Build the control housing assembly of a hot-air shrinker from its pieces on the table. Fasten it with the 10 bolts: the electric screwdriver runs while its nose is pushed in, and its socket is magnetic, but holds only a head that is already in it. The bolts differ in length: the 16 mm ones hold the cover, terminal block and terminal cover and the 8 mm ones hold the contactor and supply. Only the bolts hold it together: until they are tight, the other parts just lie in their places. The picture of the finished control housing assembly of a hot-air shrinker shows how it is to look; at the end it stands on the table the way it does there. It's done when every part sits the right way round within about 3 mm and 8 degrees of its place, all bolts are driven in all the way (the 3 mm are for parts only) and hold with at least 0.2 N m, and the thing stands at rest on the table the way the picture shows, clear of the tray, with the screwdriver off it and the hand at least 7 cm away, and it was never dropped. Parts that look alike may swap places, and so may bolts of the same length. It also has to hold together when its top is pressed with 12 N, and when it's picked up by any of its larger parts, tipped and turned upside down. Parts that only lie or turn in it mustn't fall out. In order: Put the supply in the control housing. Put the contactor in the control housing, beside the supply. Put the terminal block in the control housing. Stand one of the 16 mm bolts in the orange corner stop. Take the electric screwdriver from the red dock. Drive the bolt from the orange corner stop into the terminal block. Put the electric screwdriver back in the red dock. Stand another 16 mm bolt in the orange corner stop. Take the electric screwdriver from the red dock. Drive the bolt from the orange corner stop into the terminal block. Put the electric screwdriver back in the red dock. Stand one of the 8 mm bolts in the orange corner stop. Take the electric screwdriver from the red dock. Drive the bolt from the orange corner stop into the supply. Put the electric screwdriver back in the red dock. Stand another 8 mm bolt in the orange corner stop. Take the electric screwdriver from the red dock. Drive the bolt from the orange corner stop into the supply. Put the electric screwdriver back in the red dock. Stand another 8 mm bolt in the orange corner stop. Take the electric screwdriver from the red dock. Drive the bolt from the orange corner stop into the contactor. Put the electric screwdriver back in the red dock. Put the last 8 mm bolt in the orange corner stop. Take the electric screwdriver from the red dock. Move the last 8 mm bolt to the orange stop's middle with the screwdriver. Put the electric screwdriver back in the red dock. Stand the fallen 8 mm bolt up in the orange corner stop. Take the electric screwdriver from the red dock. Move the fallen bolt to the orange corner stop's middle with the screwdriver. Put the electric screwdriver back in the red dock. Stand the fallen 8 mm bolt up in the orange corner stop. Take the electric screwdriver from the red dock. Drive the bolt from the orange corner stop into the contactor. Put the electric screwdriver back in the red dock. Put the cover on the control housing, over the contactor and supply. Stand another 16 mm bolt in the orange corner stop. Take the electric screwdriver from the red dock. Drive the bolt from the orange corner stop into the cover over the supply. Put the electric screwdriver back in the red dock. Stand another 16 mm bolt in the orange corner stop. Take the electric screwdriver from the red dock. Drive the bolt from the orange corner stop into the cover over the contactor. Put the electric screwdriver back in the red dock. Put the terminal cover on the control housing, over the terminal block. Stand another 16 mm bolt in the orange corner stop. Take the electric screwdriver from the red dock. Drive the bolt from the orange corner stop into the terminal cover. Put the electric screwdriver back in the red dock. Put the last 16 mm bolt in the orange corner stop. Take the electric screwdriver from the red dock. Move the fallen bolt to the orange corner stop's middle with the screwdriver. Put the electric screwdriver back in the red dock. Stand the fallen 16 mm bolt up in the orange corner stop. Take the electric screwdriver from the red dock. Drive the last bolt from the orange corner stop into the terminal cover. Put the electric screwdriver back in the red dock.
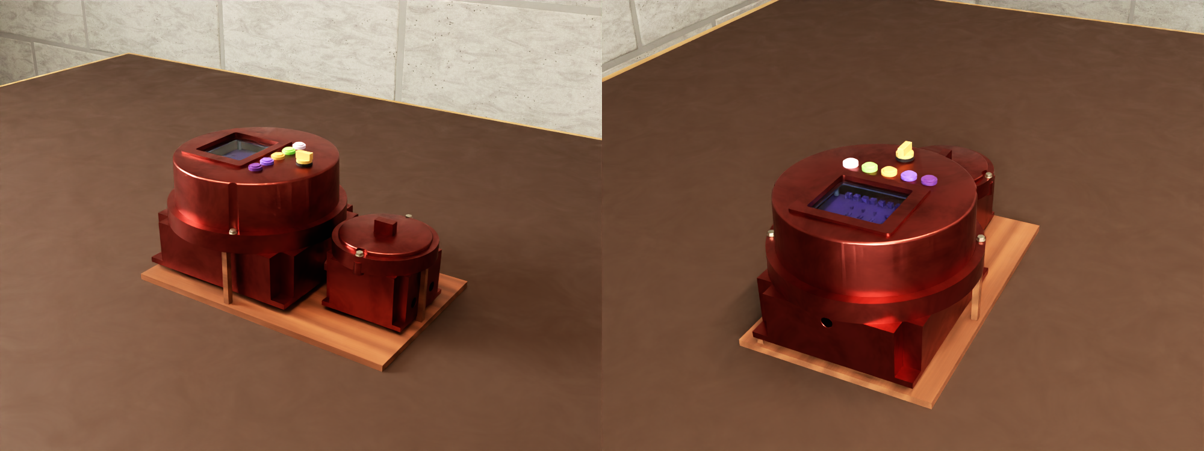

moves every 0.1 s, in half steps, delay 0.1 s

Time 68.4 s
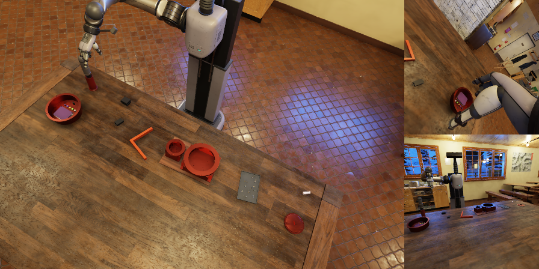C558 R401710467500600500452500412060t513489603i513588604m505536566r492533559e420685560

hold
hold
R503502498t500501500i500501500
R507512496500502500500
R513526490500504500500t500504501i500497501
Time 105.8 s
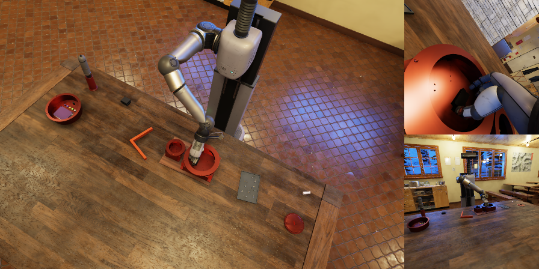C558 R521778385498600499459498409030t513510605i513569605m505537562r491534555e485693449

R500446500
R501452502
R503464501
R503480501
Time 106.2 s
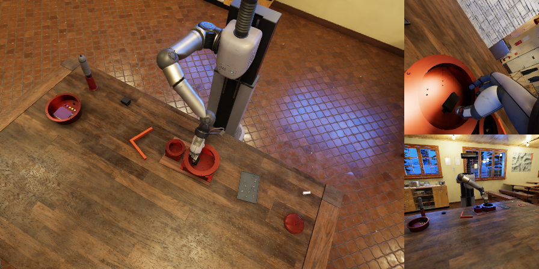C558 R521769385498600499459498409030t513510605i513569605m505537562r491534555e484686451

hold
R501498502
hold
hold
hold
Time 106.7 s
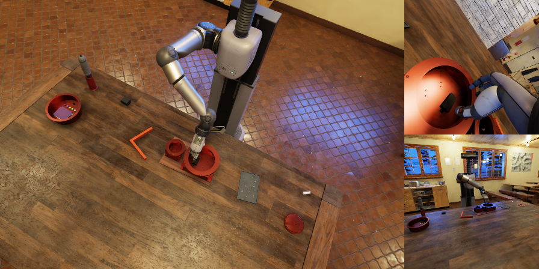C558 R521767385498600499459498409030t513510605i513569605m505537562r491534555e484685451

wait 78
R503494501
R503482501
R503470501
R503464501e494484509
R503466501
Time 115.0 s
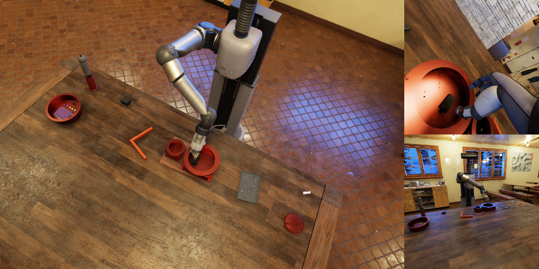C558 R521763385498600499459498409030t513510605i513569605m505537562r491534555e484683451

R503478501
hold
hold
R503498501
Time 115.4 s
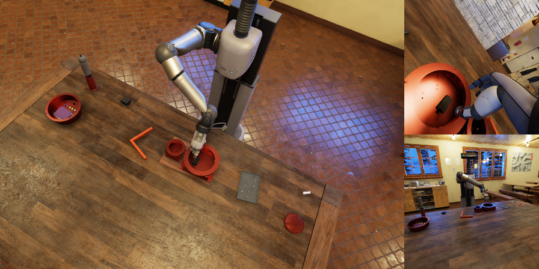C558 R521760385498600499459498409030t513510605i513569605m505537562r491534555e483681453

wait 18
R497500499
R478502495497502507500
R443504488492506517500
R401504481483510529500
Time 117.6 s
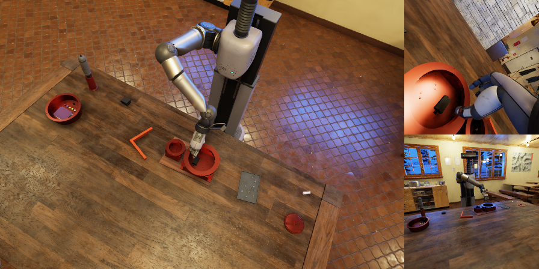C558 R519760384495600498458496409030t513510605i513569605m505537562r491534555e483681453

R360502476476512541500
R325496477471514551500
R304484483467512561500
R293470492465508569500
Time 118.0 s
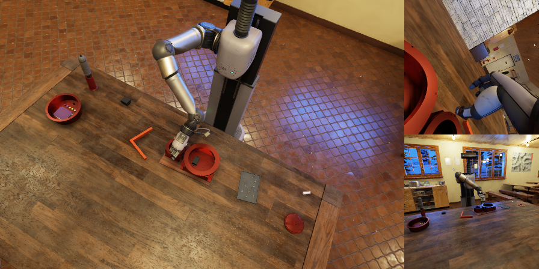C558 R492761380469594485456472415030t513510605i513569605m505537562r491534555e480681455

R294456505464502574500
R304448518466494575500
R326444530470488573500e471500532
R353444537477482569500
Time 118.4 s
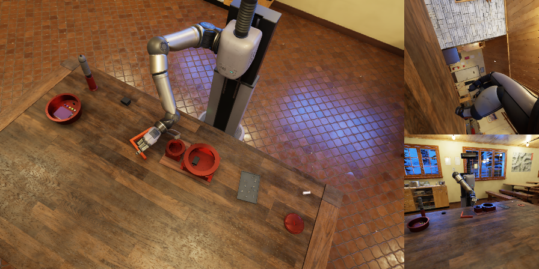C558 R454752381432567468476439424030t513510605i513569605m505537562r491534555e474681461

R384448541482476563500
R411458543488474552500
R436470542493476542500
R456480535498480532500
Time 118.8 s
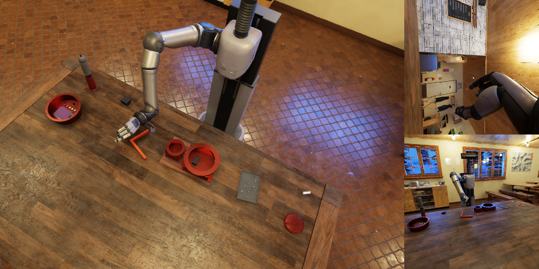C558 R432743389419535453511430430030t513510605i513569605m505537562r491534555e469681467

R474486526499484522500
R488492515500490512500
hold
hold
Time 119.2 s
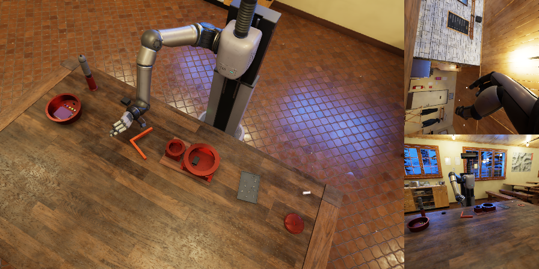C558 R428741393420525445526432432030t513510605i513569605m505537562r491534555e467681470

hold
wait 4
R499502506502498503500
R493508519506494510500
R485520540513486518500
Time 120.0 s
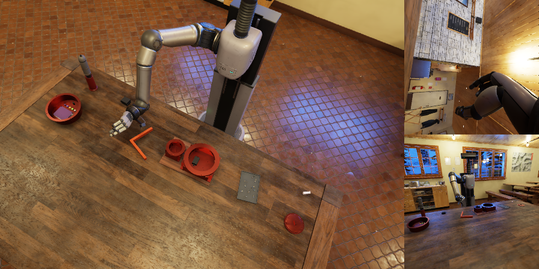C558 R427741393420524445527433431030t513510605i513569605m505537562r491534555e467681470

R478532563521476527500
R473548590531468530500
R474562617541460531500
R480574646550454528500
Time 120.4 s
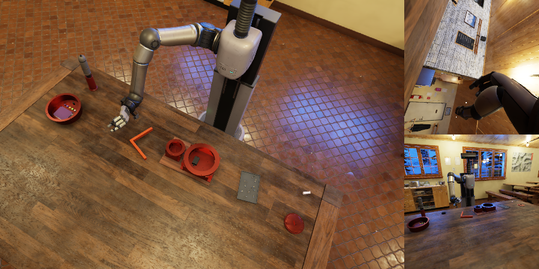C558 R423748405426521436547449428030t513510605i513569605m505537562r491534555e465681473

R487582673558450521500
R495582696564450512500e481504538
R502576713568452503500e480502540
R512562716570458495500e484500538
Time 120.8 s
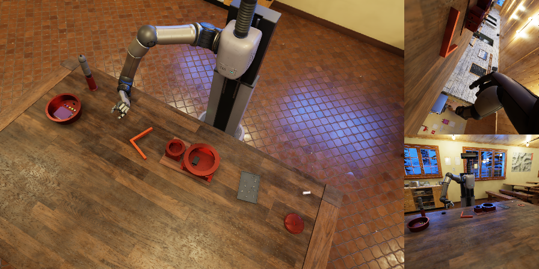C558 R422763436444538427573481434030t513510605i513569605m505537562r491534555e462682479

R519544705565466490500
R521528678555474487500e490500525
R520512638542482488500
R514506590529488489500
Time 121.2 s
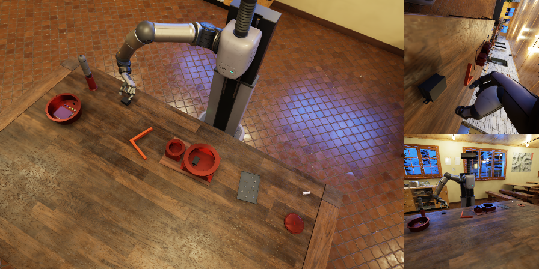C558 R426772471462567437585498447030t513510605i513569605m505537562r491534555e460682484

R509502544
R504500514506498499500
R501498502
hold
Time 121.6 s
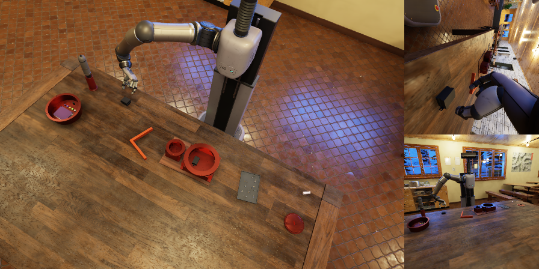C558 R428772480467574442587500450030t513510605i513569605m505537562r491534555e459682486

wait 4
R502500499t500498500i500502500
R500508496
R497518492
R496526490
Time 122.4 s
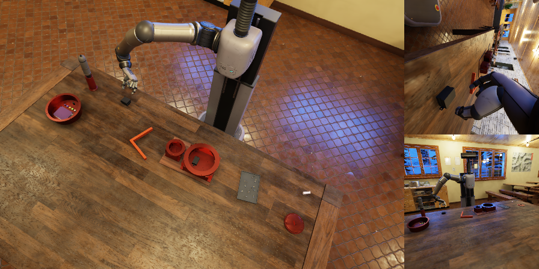C558 R428773480466574442587500450032t513509605i513570605m505537562r491534555e459683486

R497526492
R499516494
Re498504508
hold
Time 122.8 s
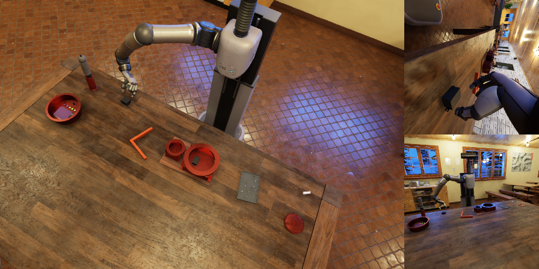C558 R427777478466574442586500450033t513508605i513570605m505537562r491534555e459686486

hold
hold
hold
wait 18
R501506497
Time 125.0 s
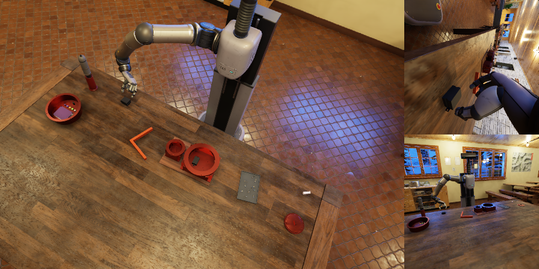C558 R427777478466574442586500450033t513508605i513570605m505537562r491534555e459686487

R501516494
R499528491
R497534488
R496534486
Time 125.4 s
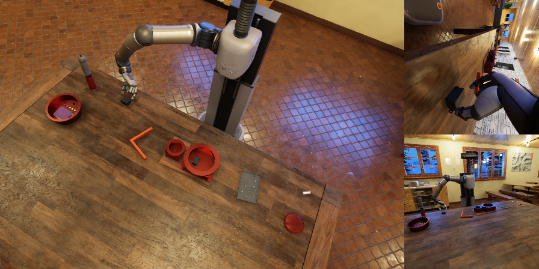C558 R426781477466574442587500450033t513508605i513570605m505537562r491534555e458688487

R497530488
R500520493
hold
hold
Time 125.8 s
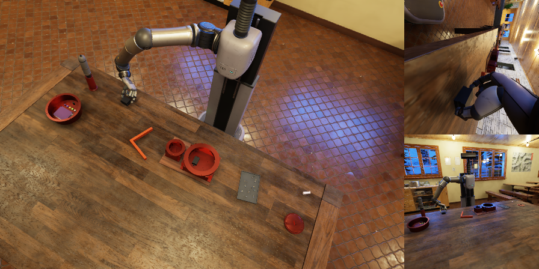C558 R426786475466574442587500450033t513508605i513570605m505537562r491534555e458693488

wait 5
R500498500
R499500498
R497502499
hold
hold
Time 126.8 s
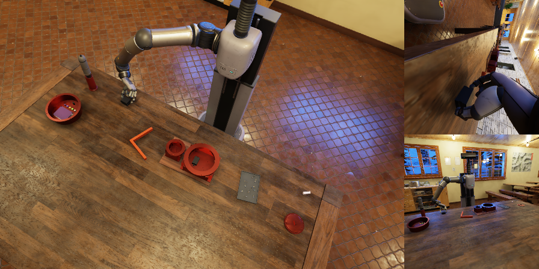C558 R425786475466574442586500450033t513508605i513570605m505537562r491534555e458694488

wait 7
Rt500501500i500499500
Rt500505500i500495500m500500499r500500499
Rt500508500i500492500m500500497r500500498
Rt500510499i500490499r500500497
Rt500500499i499500500m500500501r500500501
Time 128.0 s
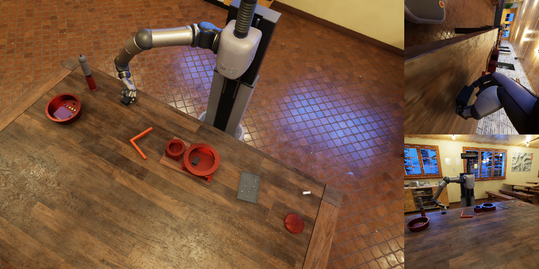C558 R425787475466574442586500450027t513512605i513566605m505537561r491534554e457694488

Rt500497500i500504500
Rt500496500i500505500
Ri500502500
Rt500501500i500499500
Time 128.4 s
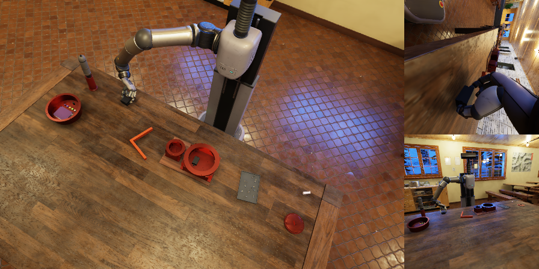C558 R425787475466574442586500450027t513512604i513567605m505537562r491534555e457694488

Rt500501500
Rt500502500i500497500
Rt500505500i500496500
Rt500508499i501493499m500500497r500500498
Rt500510499i501491499
Rt500509499i501491499r500500497
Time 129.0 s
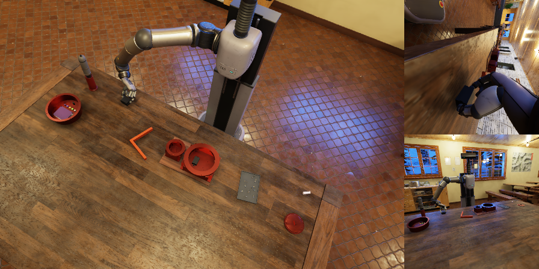C558 R425787475466574442586500450022t513515604i513564605m505537562r491534555e457694488

Rt501510499i501491499m500500497
Ri501490498r500500498
Rt501510498m500500497r500500498
Rm500500497r500500498
Rr500500498
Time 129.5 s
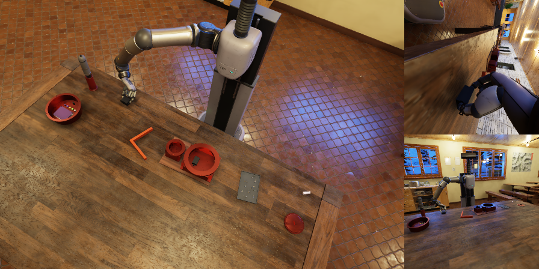C558 R425787475466574442586500450020t513517604i513562605m505537557r491534551e457694488

Rm500500498r500501498
Rm500500498r500501498
Rm500501498r500501498
hold
Rr500501499
R503496501r500501499
R503488501r500501499
R504480500
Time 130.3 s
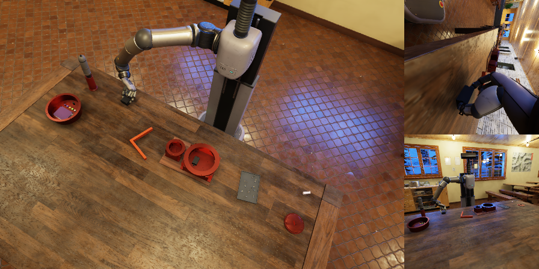C558 R425787475466574442586500450020t513517604i513562605m505538553r491536547e457694488

R503470498
R502468499
R501468502
R501474502
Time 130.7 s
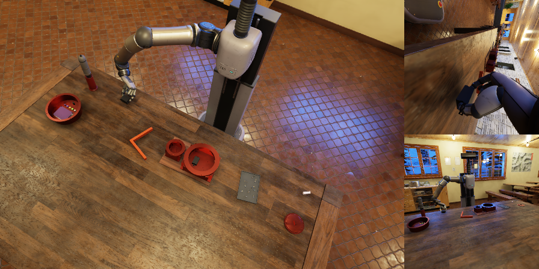C558 R425782475466574442586500450020t513517604i513562605m505538553r491536547e458690487

hold
hold
hold
hold
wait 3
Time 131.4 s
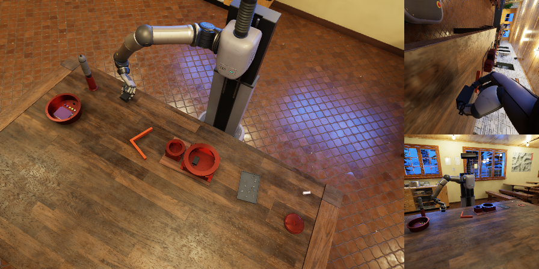C558 R425779476466574442586500450020t513517604i513562605m505538553r491536547e458688486

hold
hold
hold
hold
hold
hold
hold
hold
hold
hold
Rt501510498
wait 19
R505496497
R513492490501504494500
R524486478504508491500t501510499
R541480463506512482500
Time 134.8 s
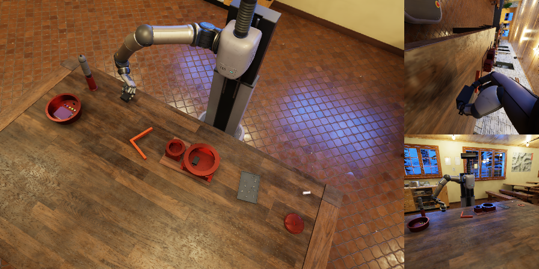C558 R426779475467575443586499449020t513517604i513562605m505538553r491536547e459687486

R554474447507516477500
R569470436508520471500t501510498
R576468429510524468500
R581470426512524467500
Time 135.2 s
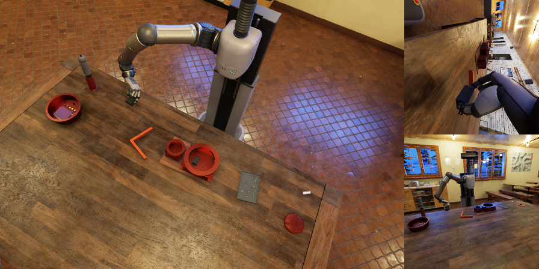C558 R436775465473582450579489440020t514517605i513562605m505538553r491536547e463681479

R584472427512524467500e541448460
R585474428511524465500
R585474428511524465500
R585476428511524465500
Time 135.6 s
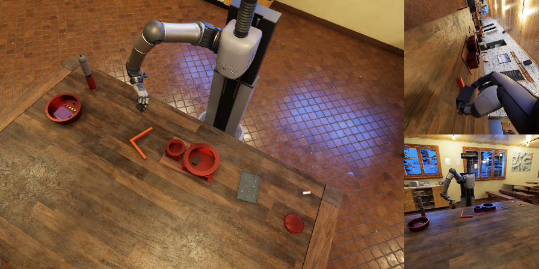C558 R451770452484590459565478427020t514517604i513562605m505538553r491536547e470671471

R587476427509526466500
R584480427509526466500
R582482428509526466500
R580482427512524467500
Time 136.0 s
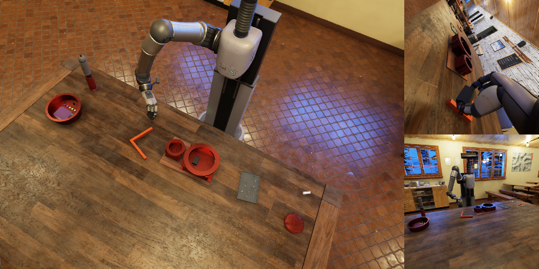C558 R466767439498594466547471416020t514517604i513562605m505538553r491536547e478664465

R581482429512524467500
R581480429512524467500
R582480431509526466500
R579480430509526466500
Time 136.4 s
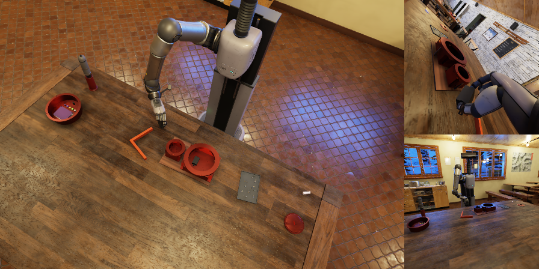C558 R480764426513595472527470409020t514518604i513562605m505538553r491536547e486660461

R580484432509526466500
R579484430511524465500
R581486429511524465500
R583486429511524465500
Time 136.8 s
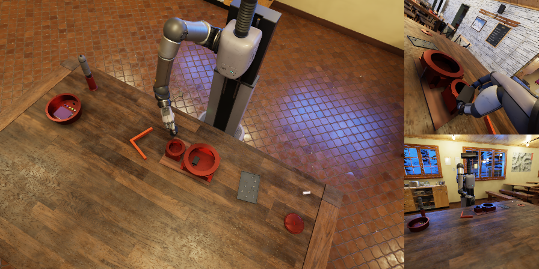C558 R494761413530592475505472404020t514518604i513562605m505538553r491536547e491657459

R584490431510526468500
R583490429510526468500
R583492429510526468500
R582492431509526466500
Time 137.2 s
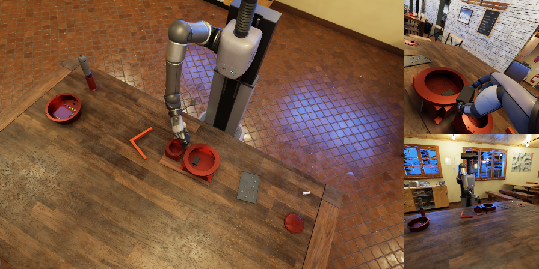C558 R509759400545586475484480403020t514518604i513562605m505538553r491536547e496658456

R582494431511526465500
R580496432511524465500
R578500435510524468500
R566510447508520474500
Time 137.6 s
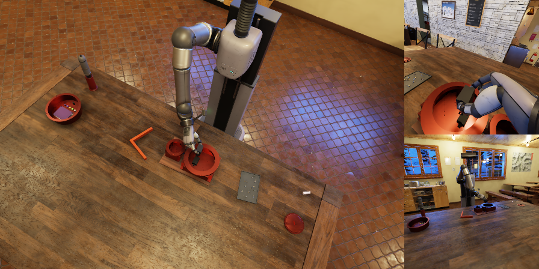C558 R524758387558576472466492406020t514518604i513562605m505538553r491536547e499661452

R550518462506516480500e530530472
R528528480t500509498
R512528493
R504520500
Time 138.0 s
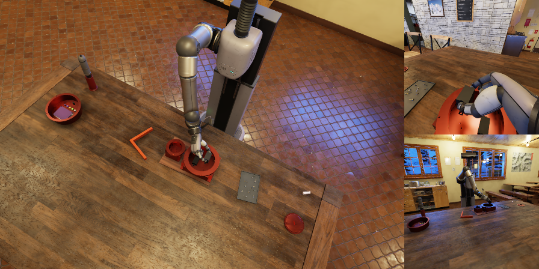C558 R532761380564570469458499409020t514518604i513562605m505538553r491536547e504666447

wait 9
R500498500
hold
hold
hold
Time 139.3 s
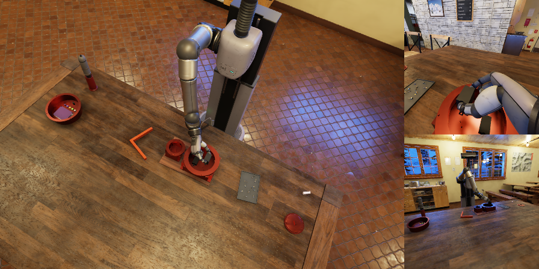C558 R532764380564570469457499409020t513517604i513562605m505538553r491536547e504669445

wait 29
R503504501
R503514501
R504528502498500501500
R502538503i500491499
R502544503
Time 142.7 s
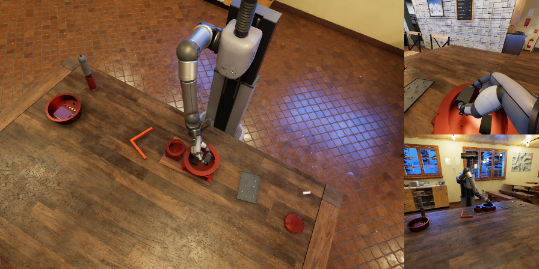C558 R532766380564570469457499410020t513517604i513562605m505538553r491536547e504671445

R501546502t501510498
R502546499
R502542499
R502532499
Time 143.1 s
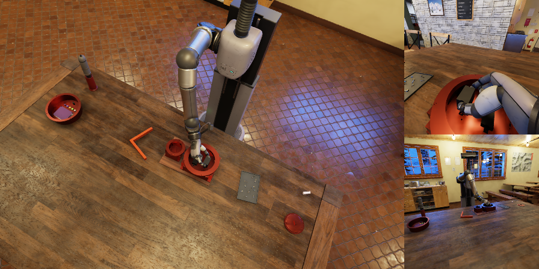C558 R532775380564570469458498409020t513518604i512562605m505538553r491536547e504678442

R501518502i502490498
hold
hold
hold
